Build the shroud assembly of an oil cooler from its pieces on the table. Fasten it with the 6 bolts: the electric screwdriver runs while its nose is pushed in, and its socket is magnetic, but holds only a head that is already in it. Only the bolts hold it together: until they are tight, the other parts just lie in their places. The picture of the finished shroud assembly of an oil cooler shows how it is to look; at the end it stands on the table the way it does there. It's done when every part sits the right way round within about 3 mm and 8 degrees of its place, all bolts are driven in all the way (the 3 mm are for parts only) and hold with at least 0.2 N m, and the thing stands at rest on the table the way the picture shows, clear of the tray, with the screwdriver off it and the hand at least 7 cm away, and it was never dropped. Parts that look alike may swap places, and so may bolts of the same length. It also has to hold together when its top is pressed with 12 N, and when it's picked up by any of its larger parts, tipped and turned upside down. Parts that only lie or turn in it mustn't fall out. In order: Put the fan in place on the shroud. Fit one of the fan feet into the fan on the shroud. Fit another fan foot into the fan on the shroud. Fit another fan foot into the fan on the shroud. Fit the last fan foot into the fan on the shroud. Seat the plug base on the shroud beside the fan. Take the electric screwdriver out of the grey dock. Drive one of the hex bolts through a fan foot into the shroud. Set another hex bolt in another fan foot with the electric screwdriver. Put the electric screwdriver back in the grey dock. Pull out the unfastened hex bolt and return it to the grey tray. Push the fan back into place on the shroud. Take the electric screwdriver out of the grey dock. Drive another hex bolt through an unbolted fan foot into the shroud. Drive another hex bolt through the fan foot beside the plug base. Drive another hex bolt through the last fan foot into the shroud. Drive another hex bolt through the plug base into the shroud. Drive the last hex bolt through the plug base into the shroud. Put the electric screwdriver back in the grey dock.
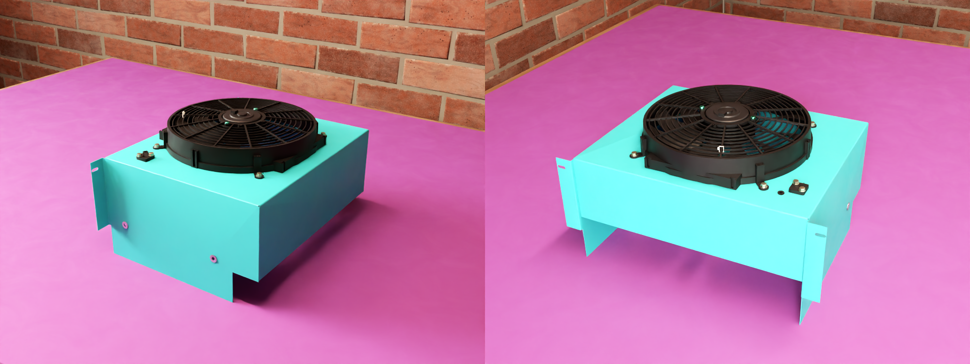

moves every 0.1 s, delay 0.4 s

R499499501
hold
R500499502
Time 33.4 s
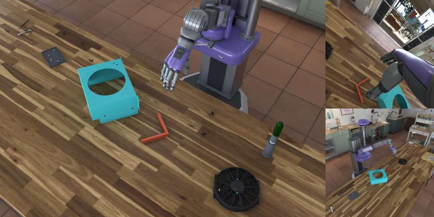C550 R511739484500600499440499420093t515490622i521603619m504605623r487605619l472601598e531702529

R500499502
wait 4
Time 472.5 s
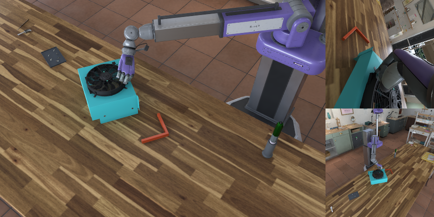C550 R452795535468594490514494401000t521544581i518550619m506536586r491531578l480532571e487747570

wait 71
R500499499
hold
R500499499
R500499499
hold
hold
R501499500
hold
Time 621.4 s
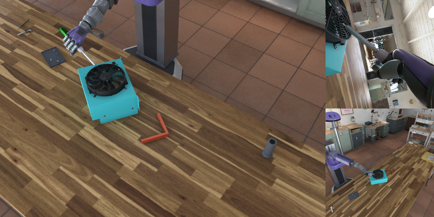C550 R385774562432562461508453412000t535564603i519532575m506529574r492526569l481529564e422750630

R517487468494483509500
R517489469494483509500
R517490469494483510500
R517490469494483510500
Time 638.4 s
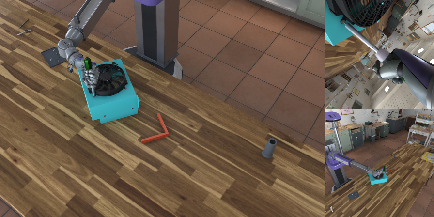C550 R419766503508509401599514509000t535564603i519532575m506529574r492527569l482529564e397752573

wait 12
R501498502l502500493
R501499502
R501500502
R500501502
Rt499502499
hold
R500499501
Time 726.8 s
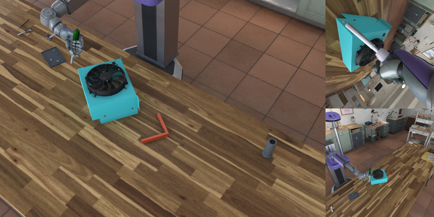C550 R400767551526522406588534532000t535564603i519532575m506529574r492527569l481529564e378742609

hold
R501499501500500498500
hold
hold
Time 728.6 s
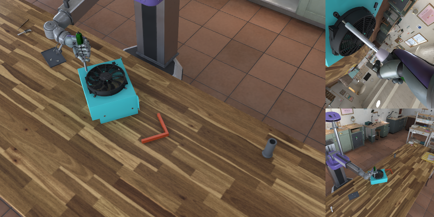C550 R410761539532510406593512533000t535564603i519532575m506529574r492527569l481529564e381748599

hold
hold
hold
hold
hold
Rl502500493
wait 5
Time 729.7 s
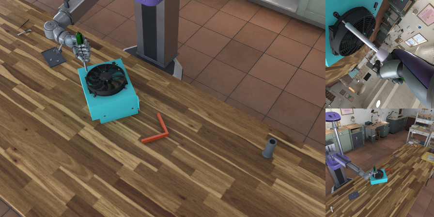C550 R410761539532510406593512533000t535564603i519532575m506529574r492527569l481529564e381748599

hold
hold
hold
Rl501501493
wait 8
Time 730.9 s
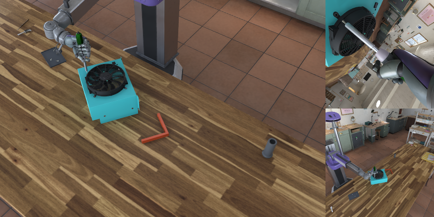C550 R410761539532510406593512533000t535564603i519532575m506529574r492527569l481529564e381748599

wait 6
R499501502
R499505503500500500500
R499506503
R499505502
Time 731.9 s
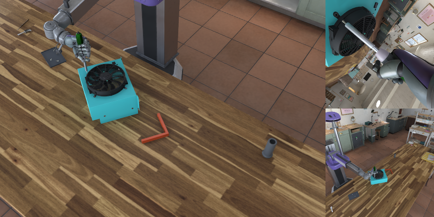C550 R410761539532510406593512533000t535564603i519532575m506529574r492527569l481529564e381748599

hold
R500500502
hold
hold
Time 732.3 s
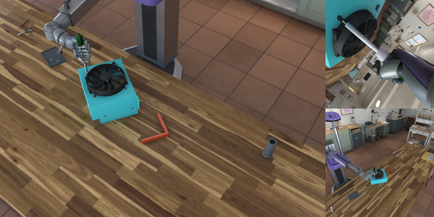C550 R410764539532509406593512533000t535564603i519532575m506529574r492527569l481529564e381751599

hold
hold
hold
hold
hold
hold
Rl502501493
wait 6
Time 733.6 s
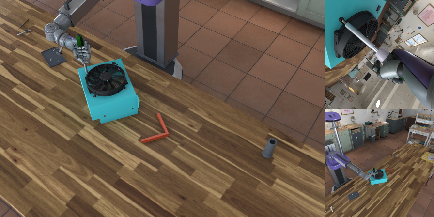C550 R410765539532509406593512533000t535564603i519532575m506529574r492527569l481529564e381751599

hold
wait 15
R500499502
R500500502
R500501501
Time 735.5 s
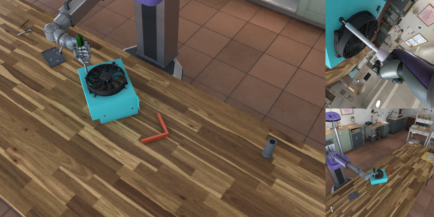C550 R410765540532509406593512533000t535564603i519532575m506529574r492527569l481529564e381751599

hold
R500499502
hold
hold
hold
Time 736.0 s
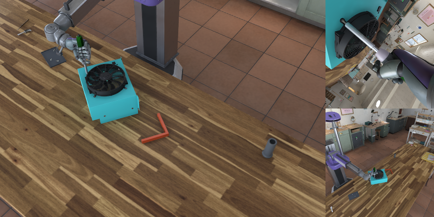C550 R410766539532509406593512533000t535564603i519532575m506529574r492527569l481529564e381752599

hold
hold
hold
hold
Rl502502493
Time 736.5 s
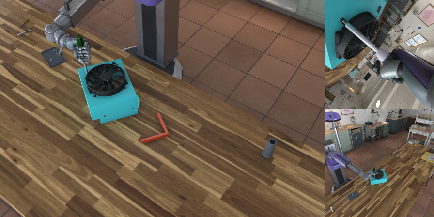C550 R410766540532509406593512533000t535564603i519532575m506529574r492527569l481529564e381752599

hold
hold
Rl502501493
hold
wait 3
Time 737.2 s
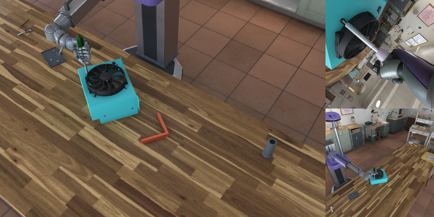C550 R410766540532509406593512533000t535564603i519532575m506529574r492527569l481529564e381752599

hold
hold
hold
hold
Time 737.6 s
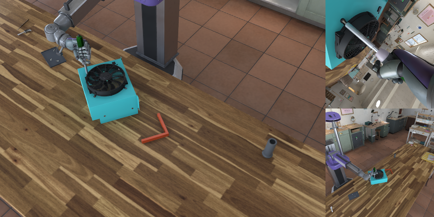C550 R410766540532509406593512533000t535564603i519532575m506529574r492527569l481529564e381752599

hold
Rl502500493
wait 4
R501498501
hold
R501499501
R501500502
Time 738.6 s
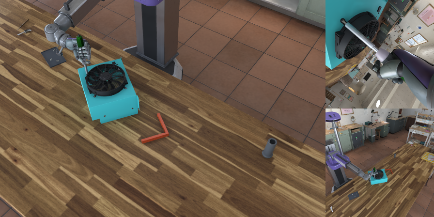C550 R410766540532509406593512533000t535564603i519532575m506529574r492527569l481529564e381752599

R501501502
R500501502
R500500501
R500499501
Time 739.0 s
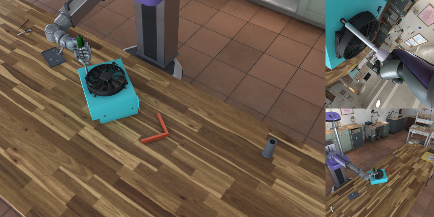C550 R410766539532509406593512533000t535564603i519532575m506529574r492527569l481529564e381752599

hold
hold
hold
hold
hold
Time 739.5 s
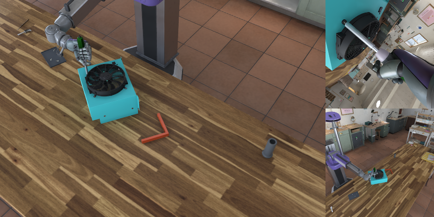C550 R410767539532510406593512533000t535564603i519532575m506529574r492527569l481529564e381753599

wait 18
Rl502501494
hold
hold
hold
hold
hold
hold
hold
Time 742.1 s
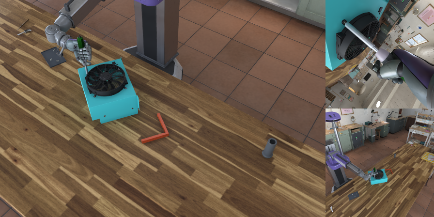C550 R410767539532510406593512533000t535564603i519532575m506529574r492527569l481529564e381753599

hold
hold
Rl502501493
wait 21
R500499502
R500501502
R500502502
R499503501
hold
hold
R500501502499500499500
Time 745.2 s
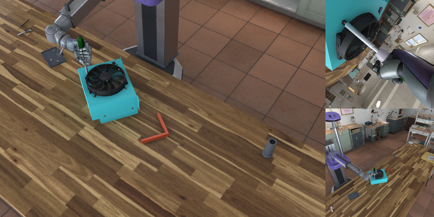C550 R410767540532510406593512533000t535564603i519532575m506529574r492527569l481529564e381753599

hold
R500502501
hold
hold
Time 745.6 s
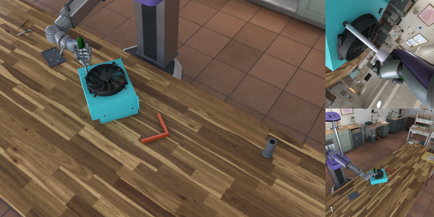C550 R410768539532510406593512534000t535564603i519532575m506529574r492527569l481529564e381753599

hold
hold
Rl502500493
hold
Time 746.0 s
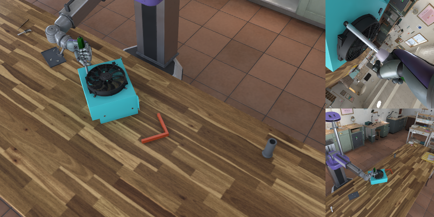C550 R410768540532510406593512534000t535564603i519532575m506529574r492527569l481529564e381753599

hold
hold
hold
hold
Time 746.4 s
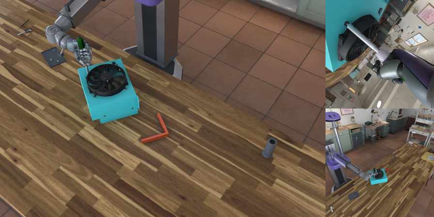C550 R410768540533511406593511534000t535564603i519532575m506529574r492527569l481529565e381753599

hold
hold
hold
hold
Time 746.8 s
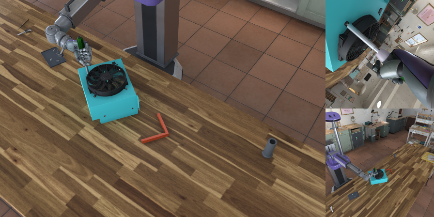C550 R410768540533511406593511534000t535564603i519532575m506529574r492527569l481529565e381753599

hold
hold
R501501501
R502501501l502501492
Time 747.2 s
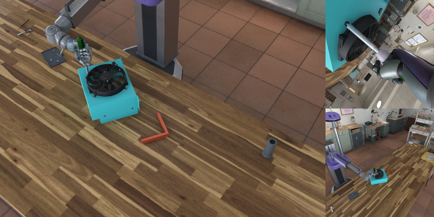C550 R410768540533511406593512534000t535564603i519532575m506529574r492527569l481529565e381753599

R503501501
R504501501t499502499
R504501501
R504502501t498502498
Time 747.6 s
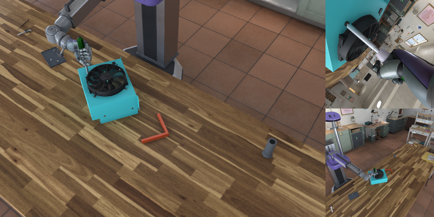C550 R411768540533510406593512534000t535564603i519532575m506529574r492526569l481528565e381754599

Rt498503498
hold
hold
Rt499504498
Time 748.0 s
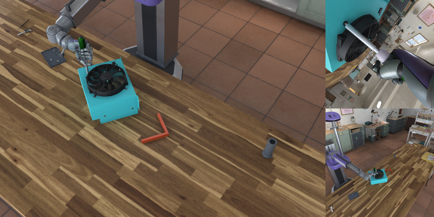C550 R412768540533511406593512534000t535564603i519532575m506529574r492526569l480529564e382753599

hold
R501502501
Rt498504498l502500492
Rt498505497
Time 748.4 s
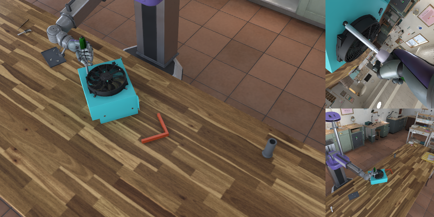C550 R412768540533511406593513534000t535564602i519532575m506529574r492526569l480529564e383753599

hold
R501502501
hold
hold
